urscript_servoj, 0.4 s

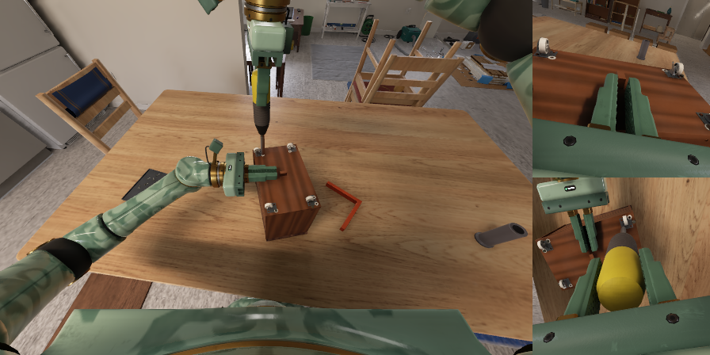R joints 121 7 -93 71 -104 113 -70, 512 12 368, -1 9 -100, 99 13 0, 37. L joints 38 34 -50 104 -69 45 -89, 439 -16 194, 5 -100 -3, -100 -5 0, 10. Torso joints 297. Base. Head 0 54. Camera 155 0 563, 59 0 -81, 0 -100 0
servoj([2.1073, 0.1241, -1.6217, 1.2426, -1.8216, 1.9806, -1.2224]) # right
rq_move(169) # right
servoj([0.6679, 0.5942, -0.8784, 1.8120, -1.1988, 0.7827, -1.5568]) # left
rq_move(232) # left
set_torso([0.297])
set_base([0.000, 0.000, 0.0000])
set_head([0.0004, 0.9412])

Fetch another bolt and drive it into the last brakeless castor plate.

servoj([2.1003, 0.1215, -1.6209, 1.2352, -1.8183, 1.9780, -1.2256]) # right
rq_move(255) # right
servoj([0.6674, 0.5943, -0.8782, 1.8117, -1.1984, 0.7835, -1.5573]) # left
set_base([0.000, 0.000, -0.0001])
set_head([0.0002, 0.9394])
